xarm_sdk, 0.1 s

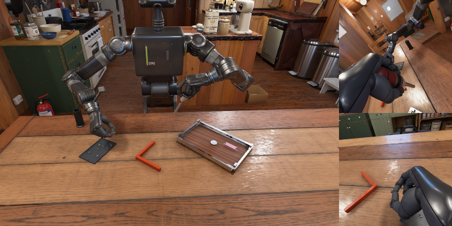R 488 -211 92, 10 68 -72, 99 -16 -2, 0, tips 18 39 106, 20 51 108, 6 45 63, -10 43 56, -22 42 51. L 388 116 233, -10 -38 -92, 2 92 -38, 26, tips 15 -24 124, 23 -65 125, 6 -65 125, -10 -44 56, -22 -42 51. Base. Camera 1194 1 658, -84 5 -54, 5 100 0
right.set_servo_cartesian([487.7, -211.3, 92.3, -178.8, -43.7, 80.2])
right.set_gripper_position(0)
right.move_thumb(17.6, 39.5, 106.1)
right.move_index(19.5, 51.2, 108.1)
right.move_middle(6.3, 44.8, 62.9)
right.move_ring(-9.8, 43.4, 55.7)
right.move_little(-21.8, 42.0, 50.9)
left.set_servo_cartesian([387.8, 115.8, 233.0, -157.4, -4.8, 176.7])
left.set_gripper_position(230)
left.move_thumb(14.9, -24.4, 123.9)
left.move_index(23.0, -65.4, 124.8)
left.move_middle(5.6, -65.5, 124.6)
left.move_ring(-10.3, -43.5, 55.9)
left.move_little(-21.7, -41.8, 50.9)
base.move(0.0, 0.0, 0.0)

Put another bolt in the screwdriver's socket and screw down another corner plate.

right.set_servo_cartesian([485.9, -199.8, 99.2, -179.3, -48.9, 88.6])
right.move_thumb(19.7, 55.4, 96.0)
right.move_index(22.3, 36.2, 96.1)
right.move_middle(6.3, 44.8, 62.8)
right.move_ring(-9.9, 43.7, 55.5)
right.move_little(-21.1, 41.3, 51.7)
left.set_servo_cartesian([400.5, 65.4, 245.0, -155.5, -2.9, 184.3])
left.set_gripper_position(98)
left.move_thumb(16.9, -54.4, 112.9)
left.move_index(22.2, -52.6, 121.0)
left.move_middle(5.5, -54.7, 120.7)
left.move_ring(-10.3, -43.7, 55.6)
left.move_little(-21.2, -41.8, 50.9)
base.move(-0.1, 0.0, 0.0)
